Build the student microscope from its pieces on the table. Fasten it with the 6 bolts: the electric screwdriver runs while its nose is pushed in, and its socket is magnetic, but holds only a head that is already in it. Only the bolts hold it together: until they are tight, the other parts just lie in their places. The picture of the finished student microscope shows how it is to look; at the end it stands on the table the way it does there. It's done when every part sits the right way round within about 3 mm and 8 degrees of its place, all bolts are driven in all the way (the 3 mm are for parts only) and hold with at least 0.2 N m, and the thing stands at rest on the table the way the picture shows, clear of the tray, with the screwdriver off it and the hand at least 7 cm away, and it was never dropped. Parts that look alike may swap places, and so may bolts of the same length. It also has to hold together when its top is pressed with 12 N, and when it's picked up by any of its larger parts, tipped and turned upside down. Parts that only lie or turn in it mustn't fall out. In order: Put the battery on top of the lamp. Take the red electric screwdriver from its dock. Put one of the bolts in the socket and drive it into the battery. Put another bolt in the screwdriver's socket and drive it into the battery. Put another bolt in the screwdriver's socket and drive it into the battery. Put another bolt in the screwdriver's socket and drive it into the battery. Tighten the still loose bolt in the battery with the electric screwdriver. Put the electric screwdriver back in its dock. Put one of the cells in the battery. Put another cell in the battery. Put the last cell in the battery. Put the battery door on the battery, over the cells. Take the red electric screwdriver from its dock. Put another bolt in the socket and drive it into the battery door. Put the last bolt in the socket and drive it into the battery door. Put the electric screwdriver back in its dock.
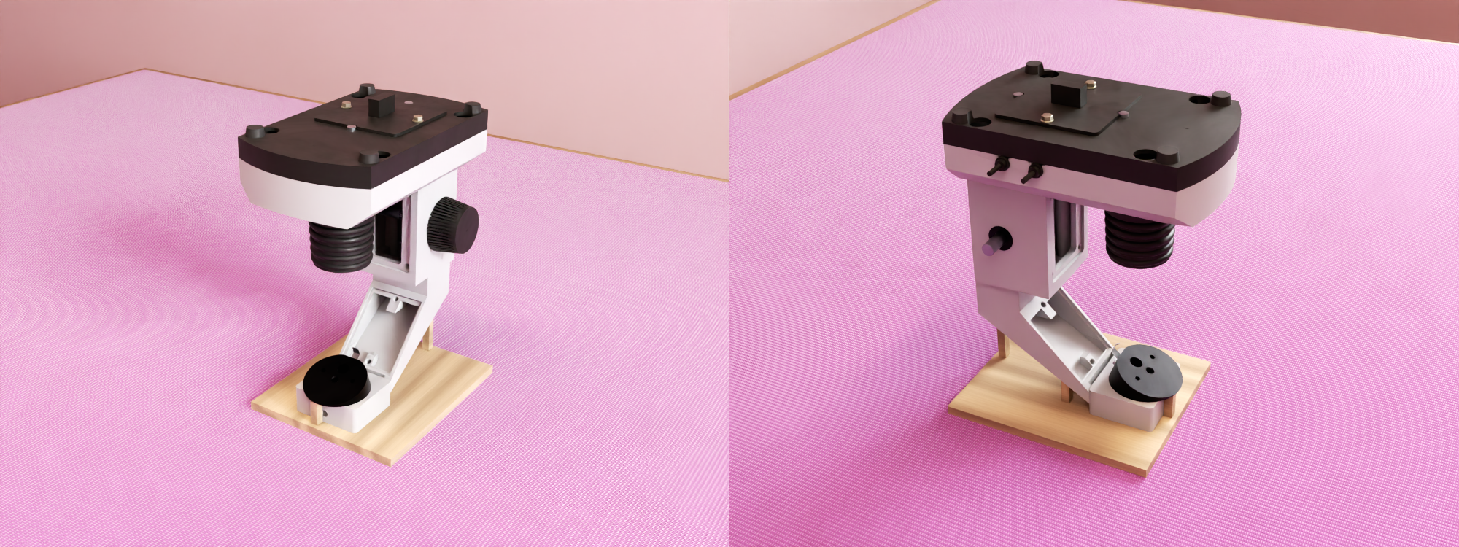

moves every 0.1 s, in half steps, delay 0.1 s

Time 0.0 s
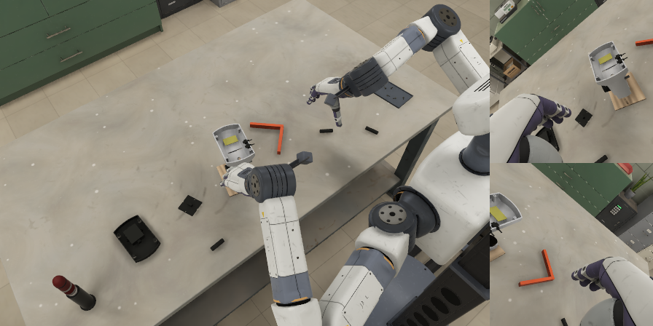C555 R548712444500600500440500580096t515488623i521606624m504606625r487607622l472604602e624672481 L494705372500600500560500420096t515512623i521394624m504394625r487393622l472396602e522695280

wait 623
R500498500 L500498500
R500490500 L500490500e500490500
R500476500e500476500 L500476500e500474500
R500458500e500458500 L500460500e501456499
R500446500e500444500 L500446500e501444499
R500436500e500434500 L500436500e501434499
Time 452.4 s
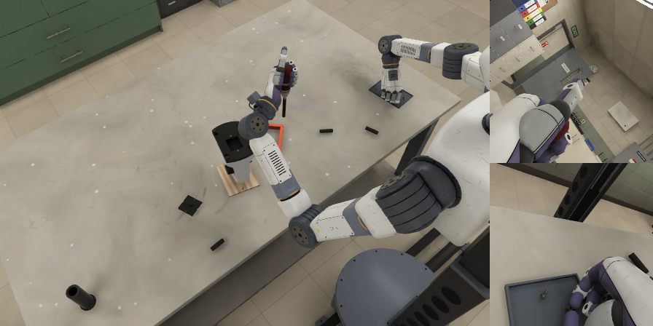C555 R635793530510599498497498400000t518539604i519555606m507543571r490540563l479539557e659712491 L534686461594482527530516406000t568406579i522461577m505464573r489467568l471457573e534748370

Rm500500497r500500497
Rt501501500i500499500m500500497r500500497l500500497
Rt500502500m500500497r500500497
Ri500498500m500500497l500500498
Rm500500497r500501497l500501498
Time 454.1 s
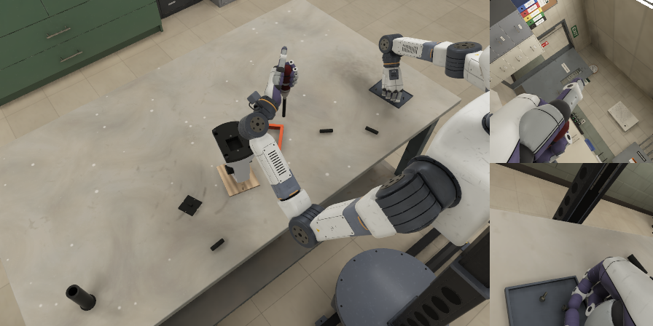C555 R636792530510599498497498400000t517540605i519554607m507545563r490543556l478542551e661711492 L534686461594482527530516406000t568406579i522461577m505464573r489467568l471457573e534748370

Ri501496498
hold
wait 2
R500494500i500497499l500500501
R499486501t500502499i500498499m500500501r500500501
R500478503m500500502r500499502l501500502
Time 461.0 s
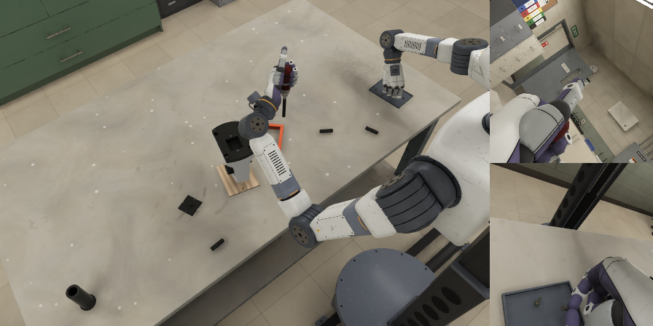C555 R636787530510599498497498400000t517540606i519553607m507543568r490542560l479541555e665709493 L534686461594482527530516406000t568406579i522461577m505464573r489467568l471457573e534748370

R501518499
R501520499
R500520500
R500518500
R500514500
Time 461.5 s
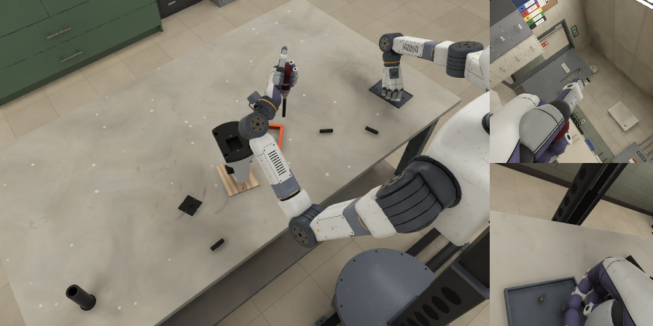C555 R636791530510599498497498400000t517540606i519553607m507543568r490542560l479541555e661711492 L534686461594482527530516406000t568406579i522461577m505464573r489467568l471457573e534748370

hold
hold
hold
hold
hold
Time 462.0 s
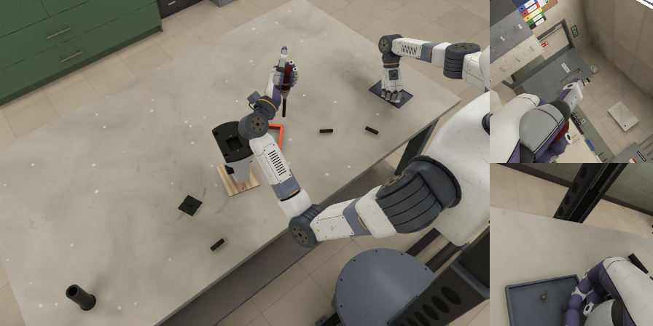C555 R636792530510599498497498400000t517540606i519553607m507543568r490542560l479541555e660712492 L534686461594482527530516406000t568406579i522461577m505464573r489467568l471457573e534748370

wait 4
Ri500499500
R500498500t500501500i500499500
Rt500498500i500502500
Rt500495500i499504500
hold
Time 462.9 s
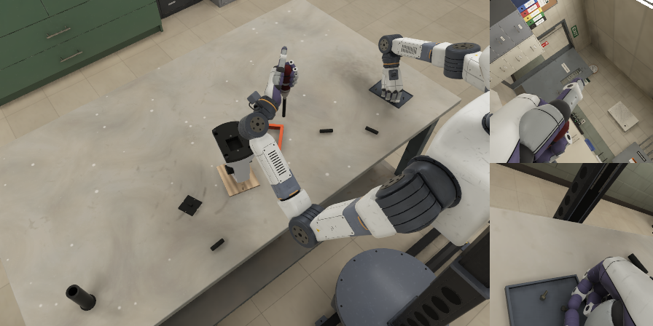C555 R636792530510599498497498400000t517539606i519554607m507543568r490542560l479541555e660712492 L534686461594482527530516406000t568406579i522461577m505464573r489467568l471457573e534748370

Ri499504500m500500502r500500502l500500502
Rm500499503r500498503
Rm500499504r500498503
R500496500r500499503l500500502
R500490500m499500502
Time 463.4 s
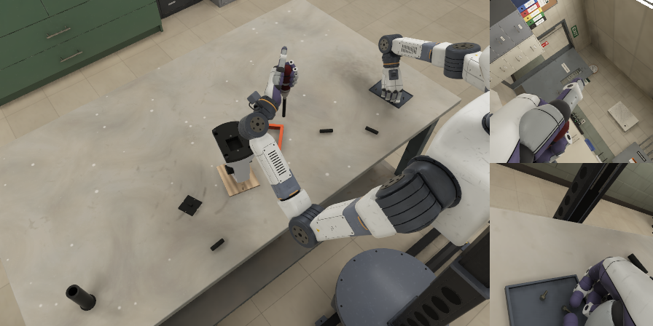C555 R636792530510599498497498400000t517535606i518559608m507542572r490540563l479541556e660712492 L534686461594482527530516406000t568406579i522461577m505464573r489467568l471457573e534748370

R500482500m499501502r500500502
R499474499l500499501
R499476499l500499502
R500484500
hold
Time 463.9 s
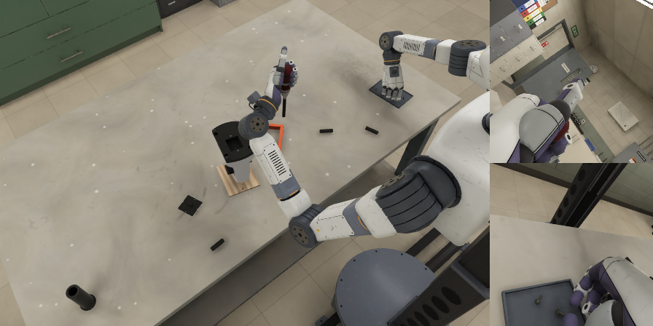C555 R635787530510599498497498400001t517535606i518559608m506543573r490540566l479539559e664709493 L534686461594482527530516406000t568406579i522461577m505464573r489467568l471457573e534748370

hold
hold
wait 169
R503506500500498500500
R506518500500494500500
R508526500500492500500
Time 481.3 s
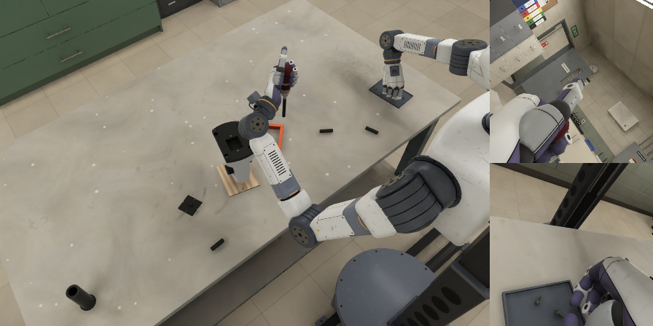C555 R636788530510599498499498400001t517535606i518559608m506543573r490540566l479539560e663710492 L534686461594482527530516406000t568406579i522461577m505464573r489467568l471457573e534748370

R506526500
R503520500
R500514500
R500508500
Rt500500501
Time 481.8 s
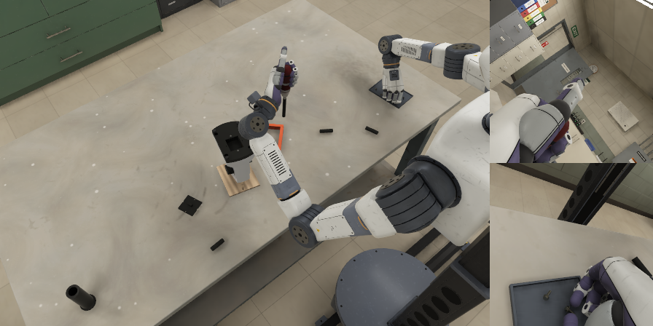C555 R636792530510599498501498400001t517535605i518559607m506543573r490540566l479539560e659712491 L534686461594482527530516406000t568406579i522461577m505464573r489467568l471457573e534748370

Ri500500501
hold
Ri500499500
Rt501503499i501497499m500500499r500501498l500500498
Rt501504498i501496498m500500497r500500497
Rl501500497
Ri500498499m500500497r500500497
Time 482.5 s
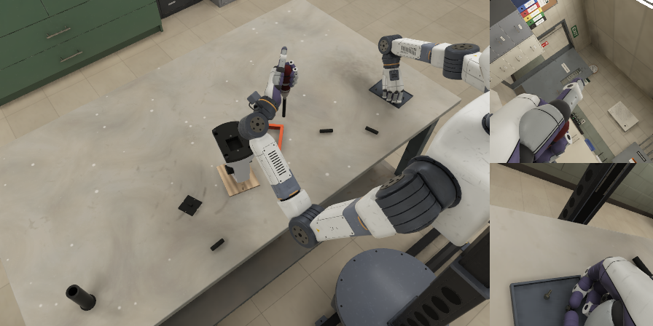C555 R636793530510599498501498400000t518539604i519556606m506543571r490540563l479539558e659712491 L534686461594482527530516406000t568406579i522461577m505464573r489467568l471457573e534748370

R499502499t500501500m500500497r500500497l501501498
R499502499i500499500m500500497r500500497l500500498
Rt500501500i500499500m500500497r500500497l500500498
Ri500499500m500500497l500500498
Rt500501500m500500497r500501497l500501498
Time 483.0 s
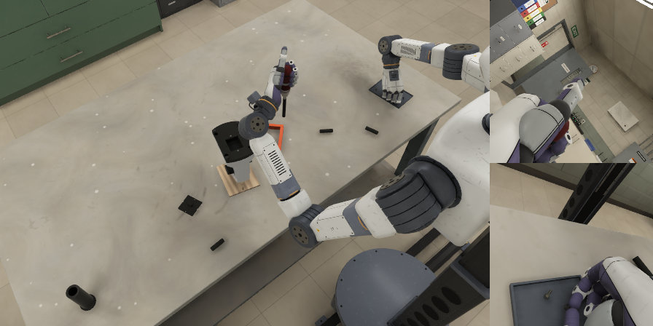C555 R636793530510599498501498400000t518540604i519555605m506543567r490540559l479540554e659712491 L534686461594482527530516406000t568406579i522461577m505464573r489467568l471457573e534748370

Ri500498500m500500497l500501498
Rm500501498l500501498
Rt500502500r499501499l500501498
R501500501m500501499
R501496501m500501499r499501499
R501492501r500502499
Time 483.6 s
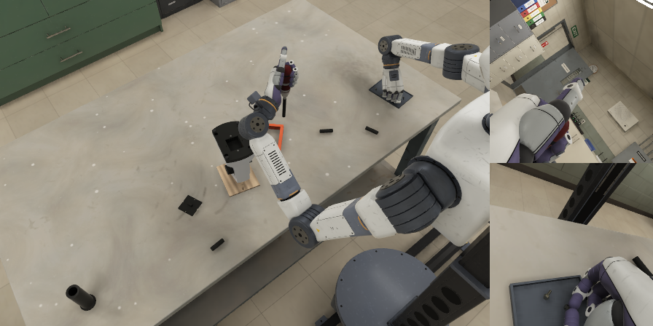C555 R636793530510599498501498400000t518540604i519554606m506544563r490542557l478542551e659712491 L534686461594482527530516406000t568406579i522461577m505464573r489467568l471457573e534748370

R500490500i500498499
Rt500502499
R501496499i500497499
hold
hold
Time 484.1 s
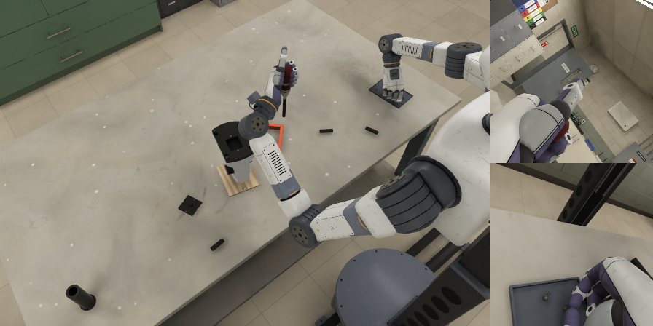C555 R636791530510599498501498400000t518540605i519554606m506545563r490543556l478542551e661711492 L534686461594482527530516406000t568406579i522461577m505464573r489467568l471457573e534748370

Rt500503499
hold
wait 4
R500498500t500502499
R500492500m500500501r500500501l500500501
R501482501t500501500i500498500m500500502r500499501
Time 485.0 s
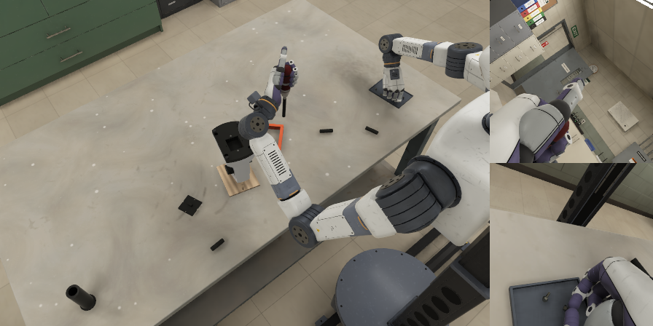C555 R636791530510599498501498400000t518541605i519554607m506545563r490543556l478542551e662711492 L534686461594482527530516406000t568406579i522461577m505464573r489467568l471457573e534748370

R500474500r500499502l501499502e522480509
R500476500m500499502
R501486499t500502499m500499502r500499502
Rm500499502l500500501
Rm500500502l500500501
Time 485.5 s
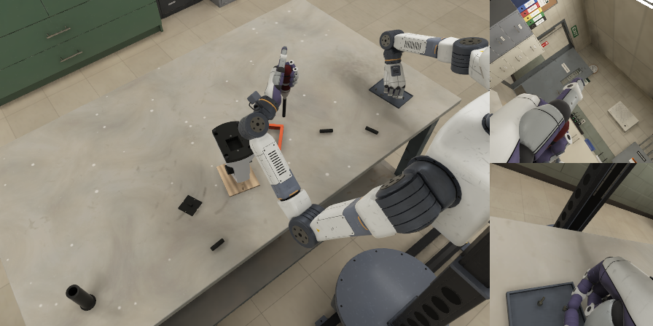C555 R637787530510599498501498400000t518540606i519553607m506544565r490542559l479541553e665708493 L534686461594482527530516406000t568406579i522461577m505464573r489467568l471457573e534748370

R500500500r500500501
hold
Rm500500501l500500501
hold
hold
Rt500502500
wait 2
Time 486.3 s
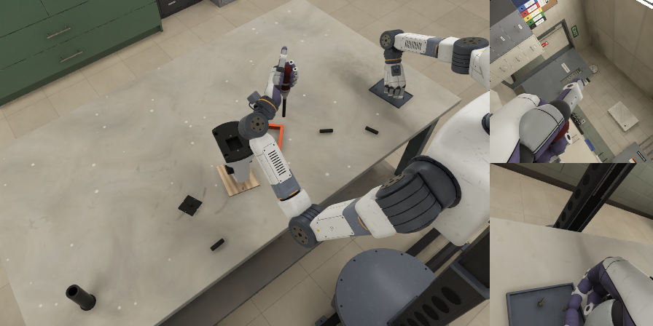C555 R637787530510599498501498400000t518541606i519554608m506544567r490542560l478541555e665708493 L534686461594482527530516406000t568406579i522461577m505464573r489467568l471457573e534748370

hold
Rr500500501
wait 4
Rm500500501
Rt500501499
hold
hold
Rt500502499
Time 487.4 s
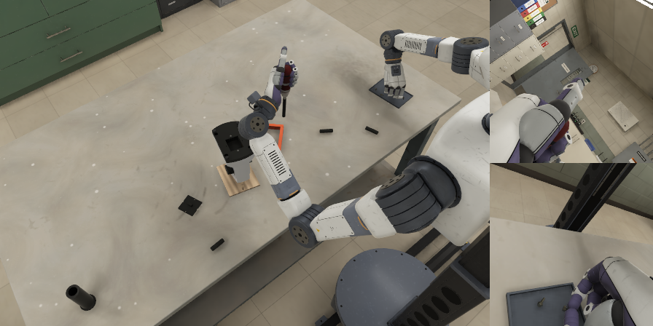C555 R637787530510599498501498400000t518541606i519554608m506543568r490541561l478541555e665708493 L534686461594482527530516406000t568406579i522461577m505464573r489467568l471457573e534748370

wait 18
Ri501497498
hold
hold
hold
hold
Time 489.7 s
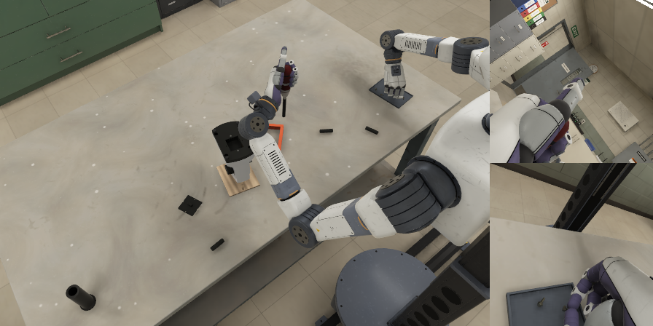C555 R637787530510599498501498400000t518541606i519554608m506544568r490542561l478541555e665708493 L534686461594482527530516406000t568406579i522461577m505464573r489467568l471457573e534748370

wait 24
R499498499
R494492497498506496500
R486484495495514490500
R474480490492524485500
R464482483489532482500
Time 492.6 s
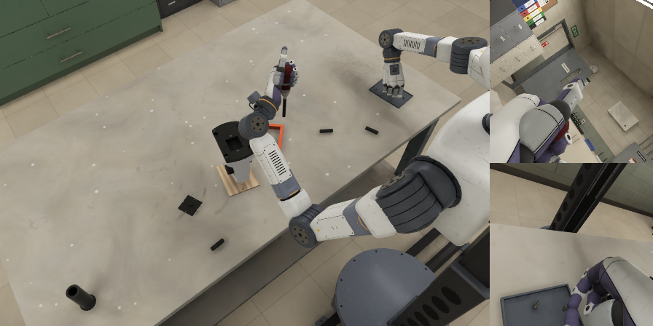C555 R634784529515599495493496400000t518541606i519554608m506544568r490541561l478541555e662708493 L534686461595482527530516406000t568406579i522461577m505464573r489467568l471457573e534748370

R455484475488536484500
R448486472485536484500
R442488466484536485500
R433490464482536487500
R427490458484534488500
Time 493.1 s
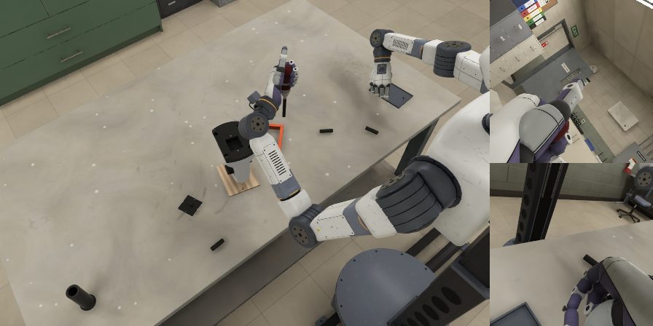C555 R622781521524594476463486408000t518541606i519554608m506544568r490541561l478541555e649710491 L534686461595482527530516406000t568406579i522461577m505464573r489467568l471457573e534748370

R418488456482534490500i500498499
R414488452480536490500
R409488448477536493500
R407490445477534493500
R407490445477534496500
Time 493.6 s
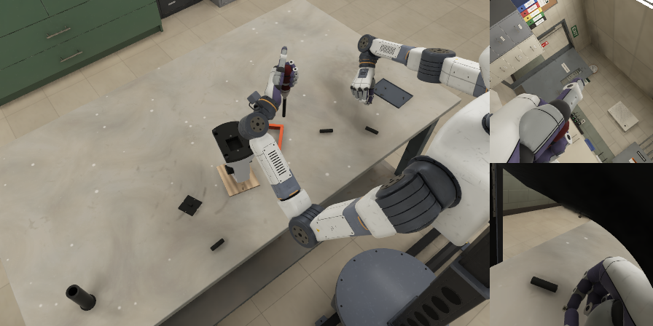C555 R601778509521587454437476426000t518541606i519554608m506544568r490541561l478541555e638712487 L534686461594482527530516406000t568406579i522461577m505464573r489467568l471457573e534748370

R405488444476534497500t501502500
R405486444473532497500
R404484443473532497500e489518485
R402486441473532497500
R408484441472530499500t500501499
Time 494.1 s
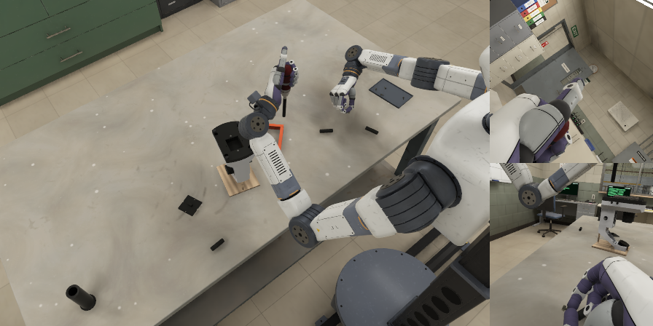C555 R577774495509574433420466452000t518541606i519554608m506544568r490542561l478541555e636717483 L534686461594482527530516406000t568406579i522461577m505464573r489467568l471457573e534748370

R408482441470530500500
R409478442467530500500
R411476444467528500500
R414476444466526502500
R419474446467526500500e502532477
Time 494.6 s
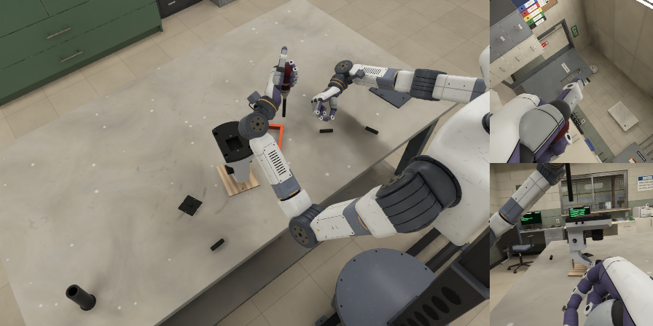C555 R554768480491554416412457482000t518541606i519554608m506544568r490542561l478541555e634725477 L534686461594482527530516406000t568406579i522461577m505464573r489467568l471457573e534748370

R427474450466526499500
R433472455465524500500
R436472458463522502500
R438472461463520499500
R444472463463520499500
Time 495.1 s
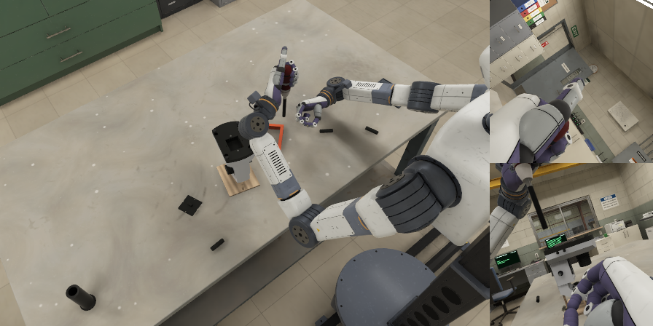C555 R537760469475527407411456511000t518541606i519554608m506544568r490542561l478541555e632732470 L534686461595482527530516406000t568406579i522461577m505464573r489467568l471457573e534748370

R449472464462518498500
R454474467460518499500e500528470
R457474470462516498500
R462476471460516496500e499534459
R465476474460514496500
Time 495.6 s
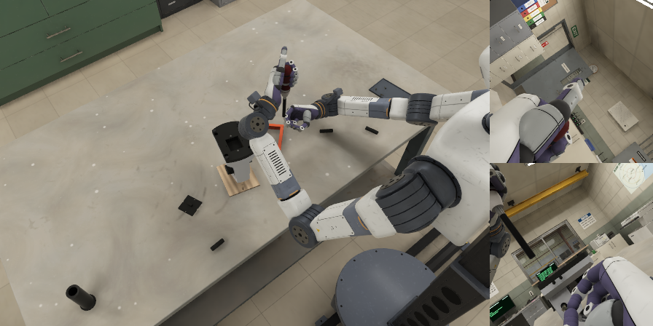C555 R525753462462498407413465536000t518541606i519553608m506544568r490542561l478541555e632739462 L534686461594482527530516406000t568406579i522461577m505464573r489467568l471457573e534748370

R472480477460512496500
R475480480460512496500
R481482483459510495500e503532452
R482482484460508494500
R487482488467506495500
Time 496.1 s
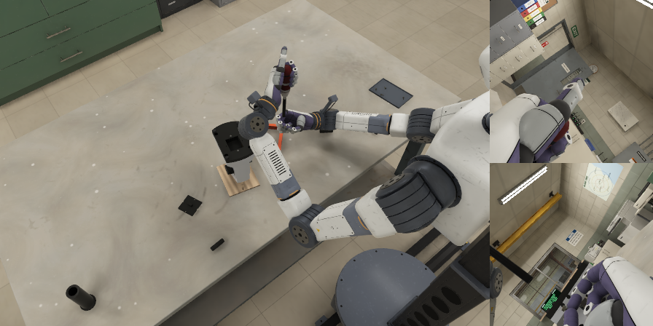C555 R519747458454470417416484552000t518541606i519553608m506544568r490542561l478541555e632746451 L534686461595482527530516406000t568406579i522461577m505464573r489467568l471457573e534748370

R488482489479504497500
R494488495489502498500
Rt500502499
hold
hold
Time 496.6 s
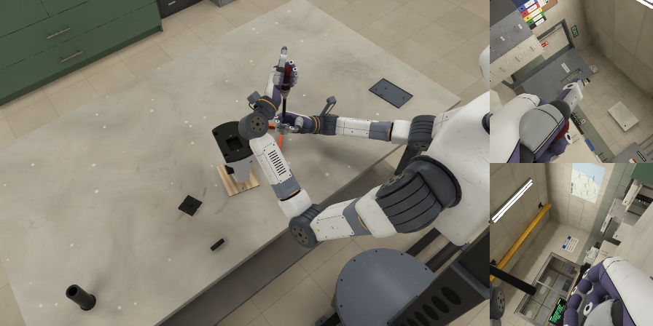C555 R517744456452462421417491555000t518541606i519553608m506544568r490542561l478541555e633748449 L534686461594482527530516406000t568406579i522461577m505464573r489467568l471457573e534748370

hold
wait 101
Rt499502499
hold
hold
hold
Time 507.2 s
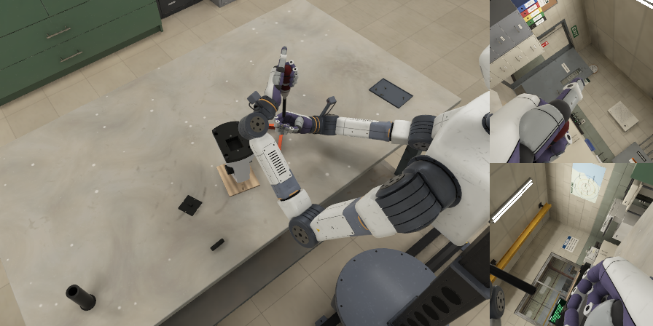C555 R517744456452462421417491555000t517541606i519554608m506544568r490542561l478541555e633748449 L534686461594482527530516406000t568406579i522461577m505464573r489467568l471457573e534748370

hold
R501496501499504504500
R501488501495510512500e504508490
R503480500491516516500
R504472501488520522500e502512474
R504470504488522522500e499510472
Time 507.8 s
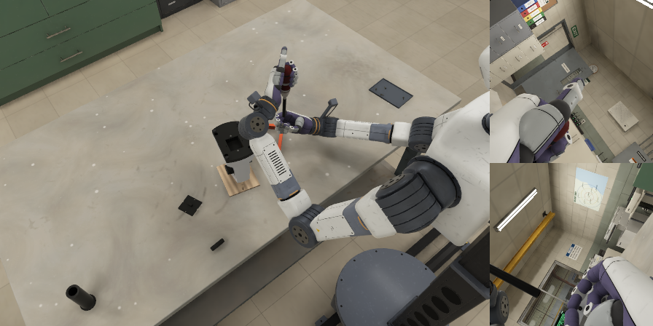C555 R518741457449456426422487561000t517541606i519554608m506544568r490542561l478541555e633750445 L534686461594482527530516406000t568406579i522461577m505464573r489467568l471457573e534748370

R503472503490520520500
R503476500492514515500t501502499e498506482
R503478500
R503486500
hold
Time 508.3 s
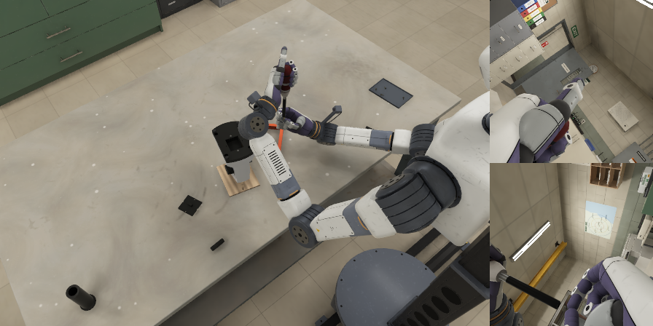C555 R518735458447445435432482571000t518541606i519554608m506544568r490542561l478541555e633751442 L534686461594482527530516406000t568406579i522461577m505464573r489467568l471457573e534748370

hold
hold
hold
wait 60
Rt501502499
hold
